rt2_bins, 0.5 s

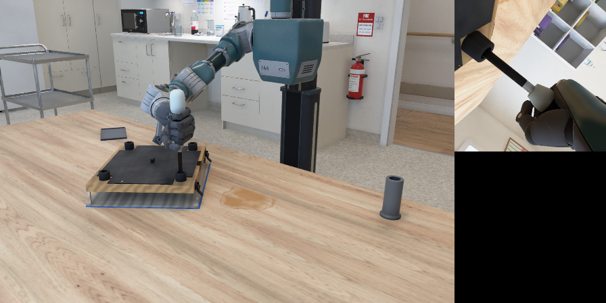R 751 218 179, 86 51 -10, -52 85 -14, 0, tips 35 65 102, 20 38 67, 6 37 67, -9 33 63, -22 32 59. Base. Camera 1328 961 472, -68 -66 -32, -69 72 -1

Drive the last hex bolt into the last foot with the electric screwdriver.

0 128 128 126 128 128 128 255 128 128 128 128 128 128 128 128 128 128 128 128 128 128 128 128 128 128
